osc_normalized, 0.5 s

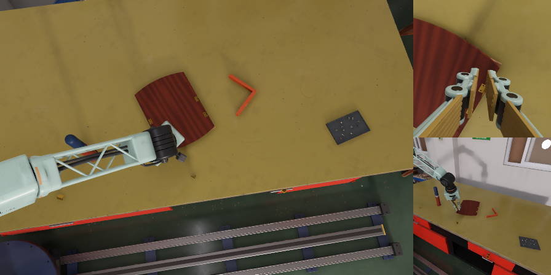R 462 -902 74, 29 4 -96, -58 80 -14, 14. Base. Camera 102 -1008 1235, 29 -4 -95, -15 -99 -1

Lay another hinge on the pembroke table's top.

[-0.271, -0.141, -0.013, -0.323, 0.432, 0.174, 0.84, 0.000, 0.000, 0.000]
